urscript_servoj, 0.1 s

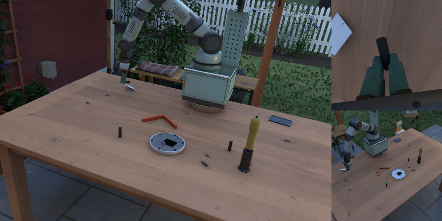R joints 63 48 -13 110 15 18 -19, 119 -486 95, -5 -11 -99, 91 40 -9, 13. Camera 1514 310 696, -84 -31 -44, -38 92 8
servoj([1.1048, 0.8365, -0.2198, 1.9277, 0.2660, 0.3110, -0.3400])
rq_move(219)

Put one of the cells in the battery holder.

servoj([1.0214, 0.7988, -0.1842, 2.0238, 0.1977, 0.2594, -0.4070])
rq_move(232)
